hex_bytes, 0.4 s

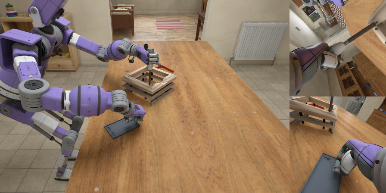R -54 611 701, -18 97 19, 84 5 54, 3, tips 17 34 106, 18 60 108, 6 43 74, -10 40 66. L 93 378 905, 100 6 4, -4 -3 100, 0, tips 36 -64 103, 20 -37 68, 6 -36 68, -9 -33 63. Base. Camera 638, 0 56 83, 100 -1 0

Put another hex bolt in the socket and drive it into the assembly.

800800800800800800F748008008008008008008008008008008008008417FB80F800800800FFF8008008008008008007FD80080D80F800800800800800
